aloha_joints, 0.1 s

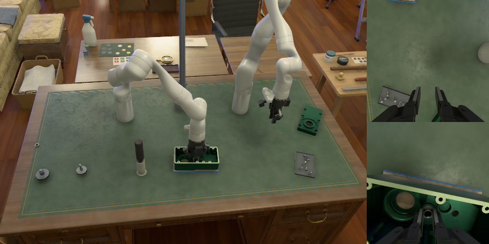R joints 21 50 -38 94 42 49 109, 432 12 52, 4 1 -100, -10 99 0, 16. L joints -58 10 -48 123 9 50 95, 331 406 190, 0 0 -100, -100 0 0, 28. Camera 1457 -208 1349, -70 10 -71, 12 99 2
[-1.014, 0.181, -0.830, 2.155, 0.165, 0.876, 1.654, 0.33, 0.360, 0.869, -0.670, 1.648, 0.726, 0.854, 1.905, 0.19]

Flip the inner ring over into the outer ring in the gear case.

[-1.014, 0.181, -0.829, 2.155, 0.166, 0.876, 1.654, 0.33, 0.341, 0.895, -0.688, 1.615, 0.702, 0.883, 1.945, 0.13]
